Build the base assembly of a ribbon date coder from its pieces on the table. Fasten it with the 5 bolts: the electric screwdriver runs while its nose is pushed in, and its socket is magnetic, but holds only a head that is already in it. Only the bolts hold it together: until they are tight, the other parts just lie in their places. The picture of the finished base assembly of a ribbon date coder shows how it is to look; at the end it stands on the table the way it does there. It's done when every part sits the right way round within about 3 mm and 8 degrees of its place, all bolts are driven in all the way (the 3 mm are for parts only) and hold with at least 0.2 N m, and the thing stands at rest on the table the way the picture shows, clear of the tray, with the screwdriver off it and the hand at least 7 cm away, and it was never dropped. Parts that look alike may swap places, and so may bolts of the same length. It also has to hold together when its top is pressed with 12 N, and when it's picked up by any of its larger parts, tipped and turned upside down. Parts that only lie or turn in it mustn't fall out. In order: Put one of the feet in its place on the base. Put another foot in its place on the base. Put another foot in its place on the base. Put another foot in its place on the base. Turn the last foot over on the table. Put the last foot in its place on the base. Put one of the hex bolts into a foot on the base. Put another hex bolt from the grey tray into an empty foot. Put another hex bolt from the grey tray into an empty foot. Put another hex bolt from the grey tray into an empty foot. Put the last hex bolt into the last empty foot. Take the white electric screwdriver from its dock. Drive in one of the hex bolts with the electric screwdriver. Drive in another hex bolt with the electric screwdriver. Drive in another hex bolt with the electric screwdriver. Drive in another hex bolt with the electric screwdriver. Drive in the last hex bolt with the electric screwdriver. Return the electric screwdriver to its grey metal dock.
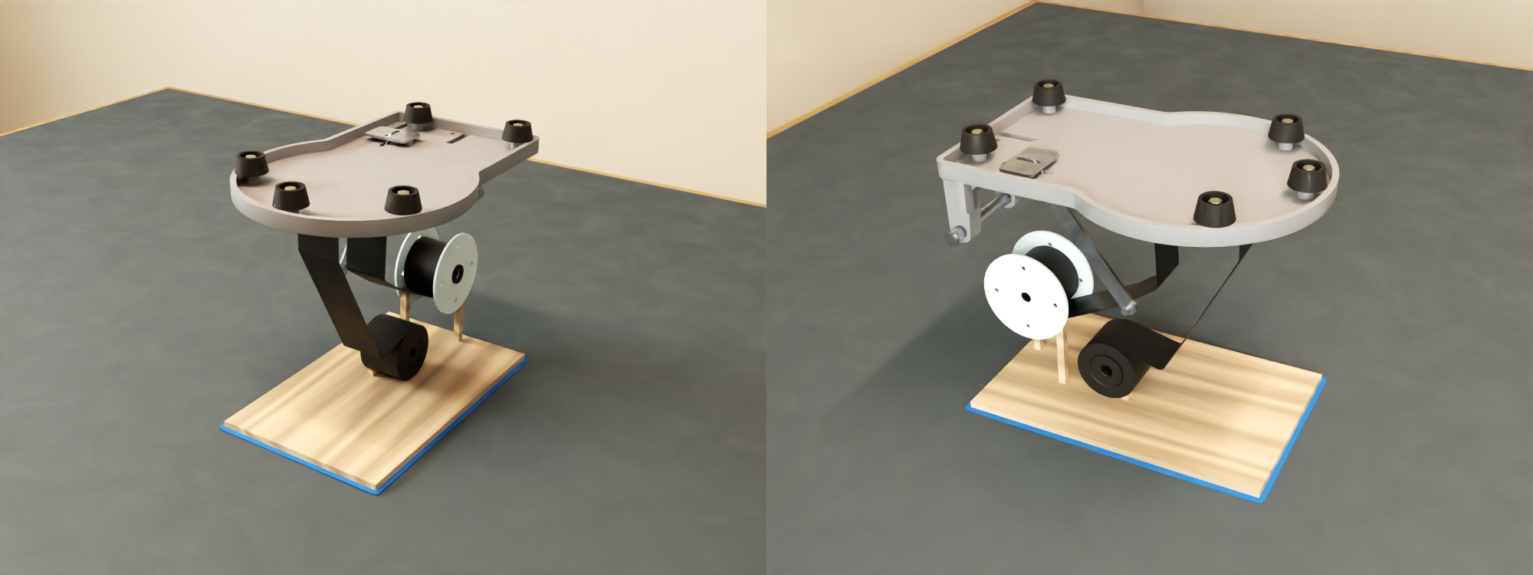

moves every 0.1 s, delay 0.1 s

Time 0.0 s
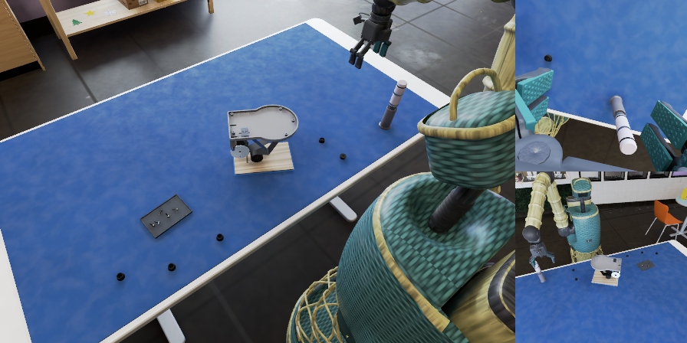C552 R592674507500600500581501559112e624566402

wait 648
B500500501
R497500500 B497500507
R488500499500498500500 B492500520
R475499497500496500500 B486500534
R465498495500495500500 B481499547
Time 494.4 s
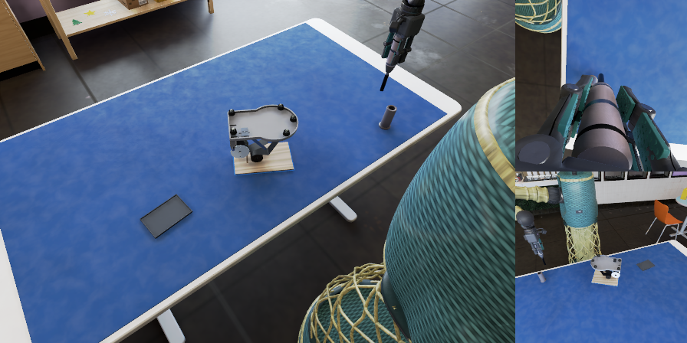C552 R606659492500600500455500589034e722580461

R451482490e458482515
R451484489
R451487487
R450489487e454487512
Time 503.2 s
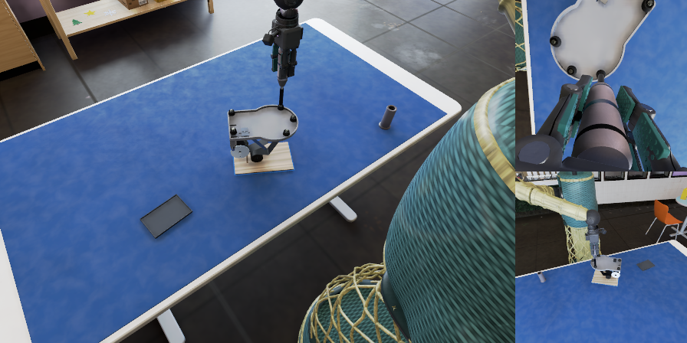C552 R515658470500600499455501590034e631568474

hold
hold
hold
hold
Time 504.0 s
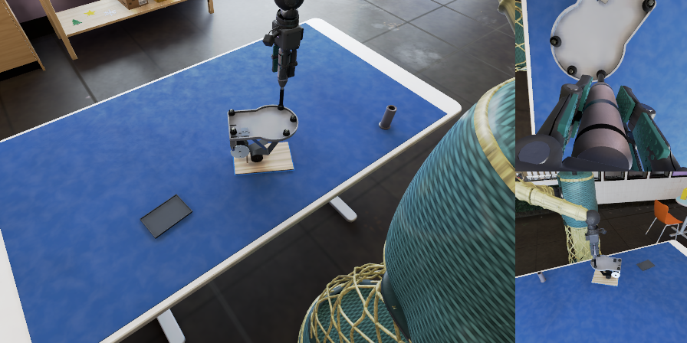C552 R515658470500600499455501590034e631568474

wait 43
R500499500
hold
R499500500
R499500500
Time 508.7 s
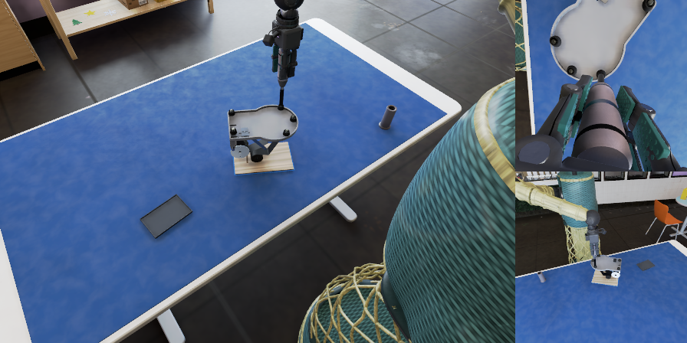C552 R515658470500600499455501590034e631568474

R500500500
R500500500
hold
R500501500
R500502499
hold
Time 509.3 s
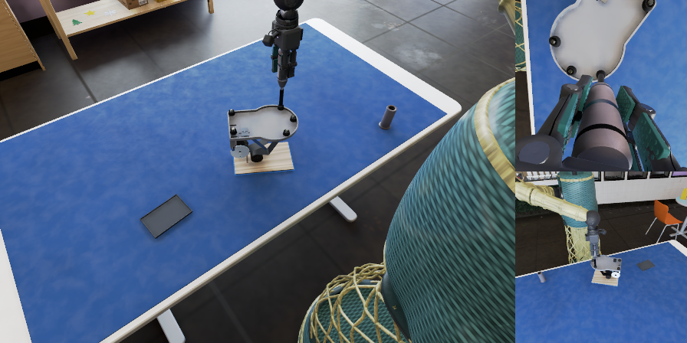C552 R515659470500600499455501589034e631568474

R500502500
R500502500
Re501505502
hold
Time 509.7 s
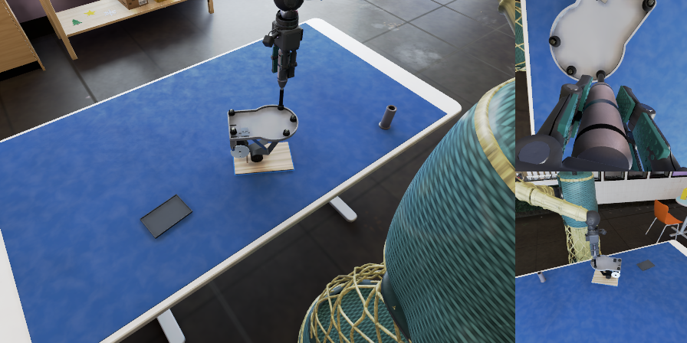C552 R515659470500600499455501590034e631568474

hold
hold
hold
hold
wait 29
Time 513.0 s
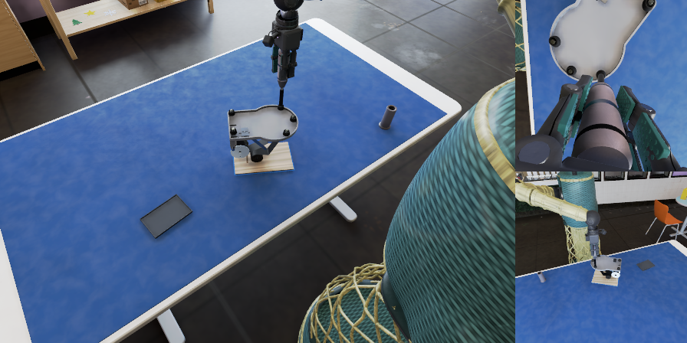C552 R515659470500600499455501590034e631569475

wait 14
R500503500
hold
R500504500
hold
hold
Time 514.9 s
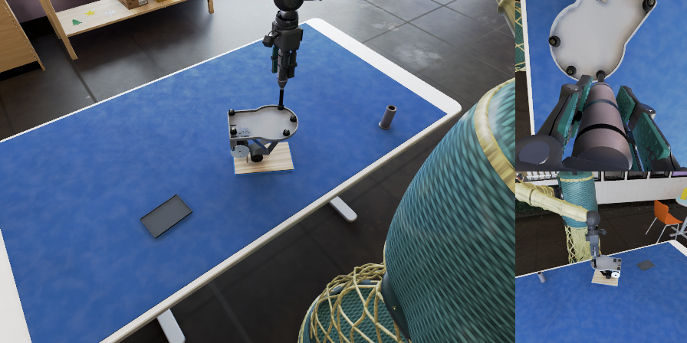C552 R515659470500600499455501590034e631569475

hold
hold
hold
R499504500
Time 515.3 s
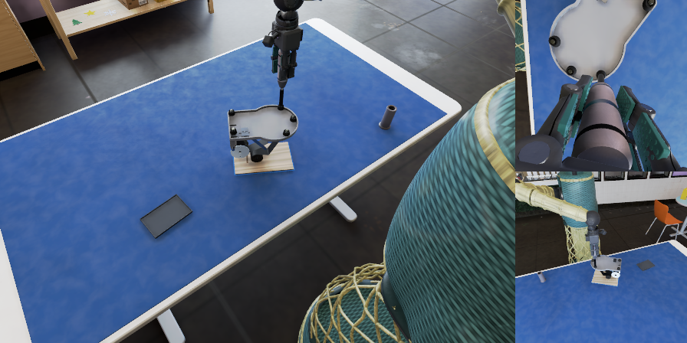C552 R515659470500600499455501590034e631569475

hold
R500504500
hold
hold
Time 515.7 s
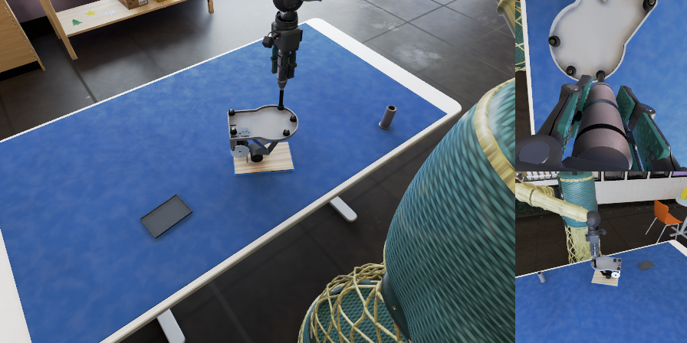C552 R515659470500600499455501589034e631569474

R500504500
hold
hold
hold
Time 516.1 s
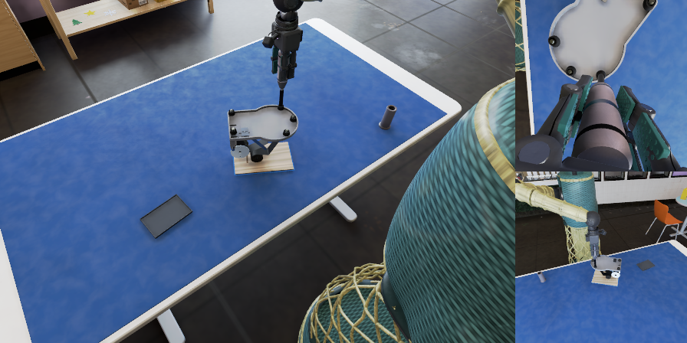C552 R515660470500600499455501589034e631569475

hold
hold
R500504500
hold
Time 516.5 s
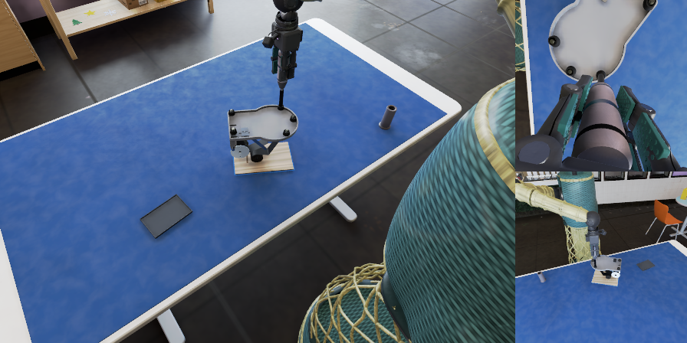C552 R515660470500600499455501589034e631569475

hold
R499504500
hold
hold
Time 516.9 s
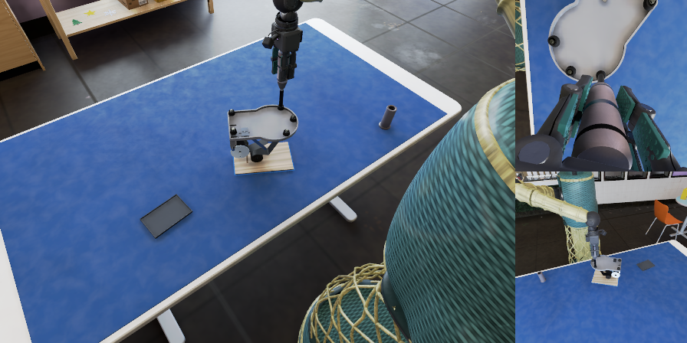C552 R515660470500600499455501589034e631570475

hold
R500504500
hold
hold
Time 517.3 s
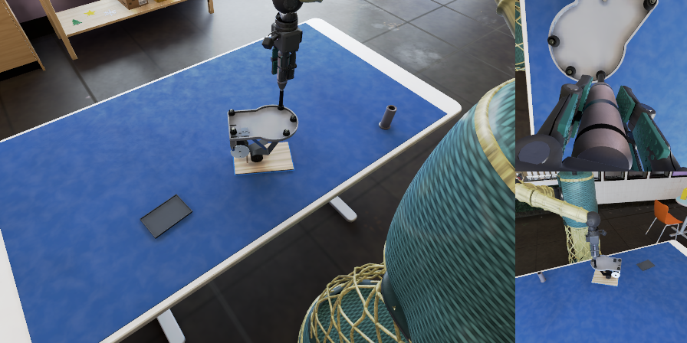C552 R515660470500600499455501589034e630570475

hold
R500504500
hold
hold
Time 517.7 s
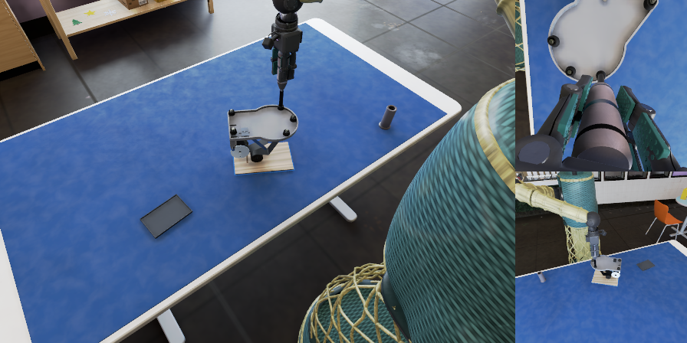C552 R515661470500600499455501589034e630570475

hold
hold
hold
hold
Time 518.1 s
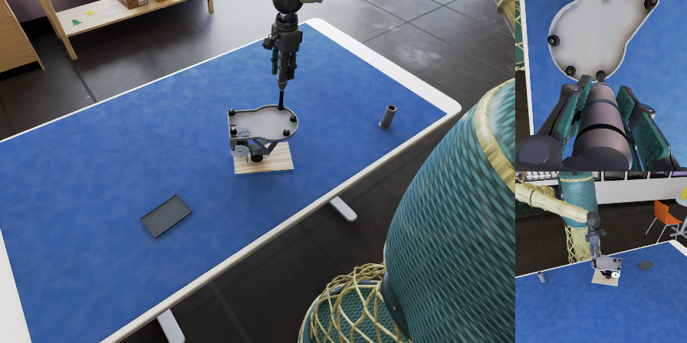C552 R515661470500600499455501589034e630570475

hold
hold
hold
hold
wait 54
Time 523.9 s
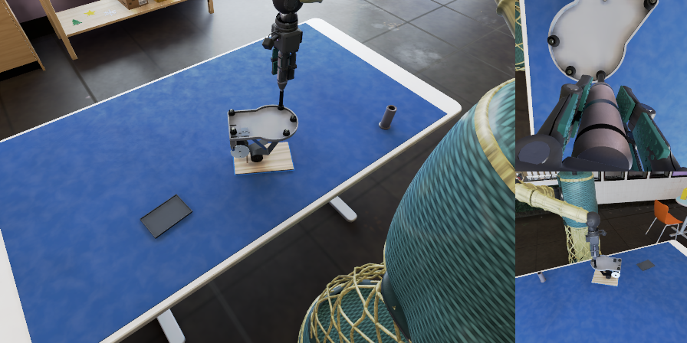C552 R515661470500600499455501589034e630570475

hold
R499500500
R499491500
R495481499
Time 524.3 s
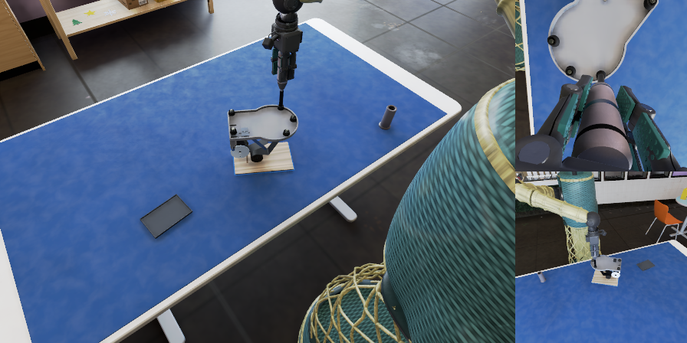C552 R515660470500600499455501589034e630569475

R485471497e492490494
R474468494
R462474492
R453482491e457499487
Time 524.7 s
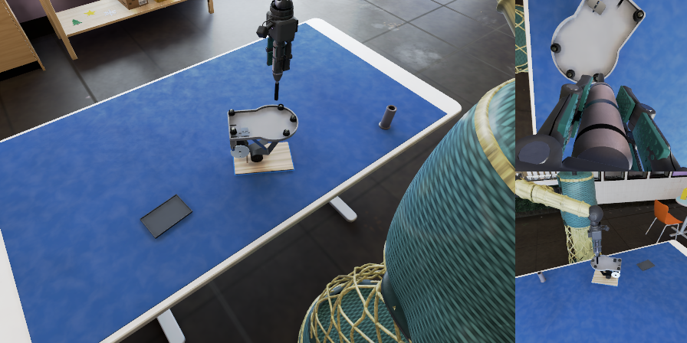C552 R509650469500600499455501590034e626566472

R448491490
R447498491e450510485
R449505491
R456511491
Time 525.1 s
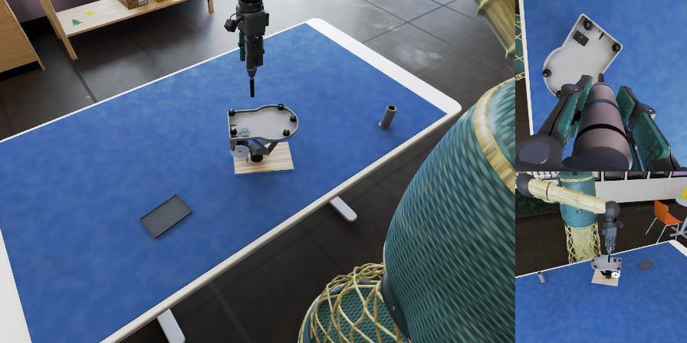C552 R487645465501600499455501589034e606567466

R468515493e469516489
R481515496
R492513499
R498508501
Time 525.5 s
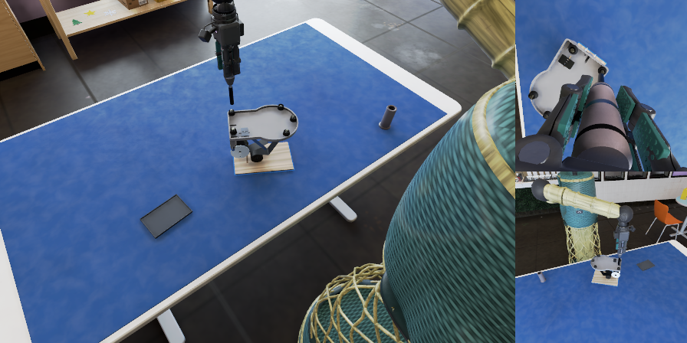C552 R472652462500600499455501589034e591574460

R500505500
R500502499
R500501500
R500501500
